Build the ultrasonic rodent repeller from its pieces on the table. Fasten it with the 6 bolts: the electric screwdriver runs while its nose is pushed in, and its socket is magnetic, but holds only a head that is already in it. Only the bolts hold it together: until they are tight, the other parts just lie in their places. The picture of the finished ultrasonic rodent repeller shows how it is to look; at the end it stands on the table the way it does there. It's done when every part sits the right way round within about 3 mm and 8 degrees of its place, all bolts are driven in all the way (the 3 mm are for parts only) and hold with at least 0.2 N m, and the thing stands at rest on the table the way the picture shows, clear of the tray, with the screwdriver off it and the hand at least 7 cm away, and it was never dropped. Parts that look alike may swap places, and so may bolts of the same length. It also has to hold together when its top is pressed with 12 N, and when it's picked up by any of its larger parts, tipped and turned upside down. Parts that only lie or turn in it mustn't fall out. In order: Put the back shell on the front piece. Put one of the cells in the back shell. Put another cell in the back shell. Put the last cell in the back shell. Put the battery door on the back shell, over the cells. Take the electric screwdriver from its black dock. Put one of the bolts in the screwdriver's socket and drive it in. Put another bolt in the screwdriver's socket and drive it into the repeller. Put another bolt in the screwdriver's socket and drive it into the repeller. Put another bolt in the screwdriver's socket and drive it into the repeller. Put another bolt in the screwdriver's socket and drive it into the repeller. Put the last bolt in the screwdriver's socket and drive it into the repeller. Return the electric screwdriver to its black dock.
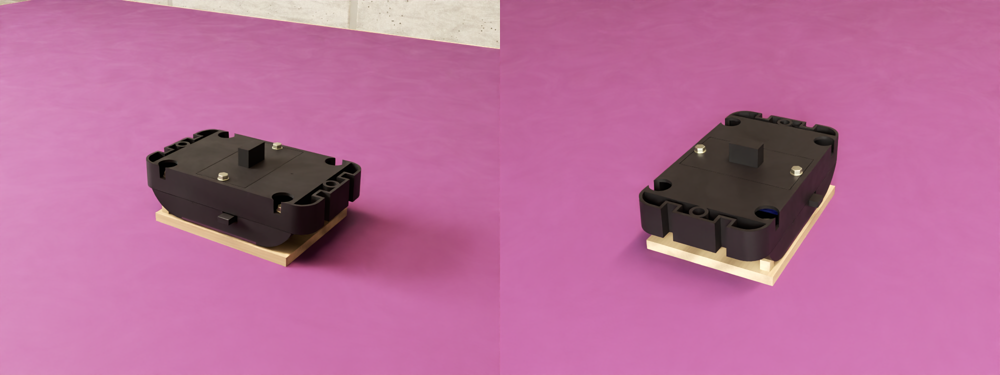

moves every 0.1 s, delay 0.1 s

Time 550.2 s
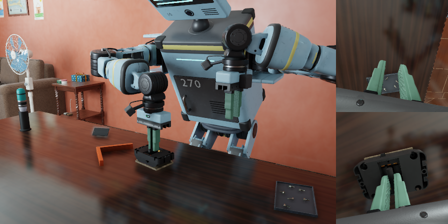C514 R490591484499600500428499569009e440525542 L547555456500600501569500572024e621521459

R499504500
R500504500
R501504500
R500504500
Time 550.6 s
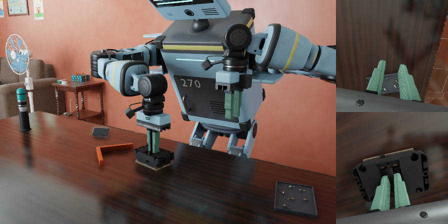C514 R490593484499600500428499569009e440526542 L547555456500600501569500572024e621521459

R500504501
R500500500
hold
hold
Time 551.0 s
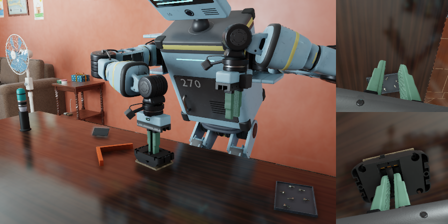C514 R490593484499600500428499569009e440526542 L547555456500600501569500572024e621521459

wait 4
R500500500500500500514
R500500500500500500505
hold
hold
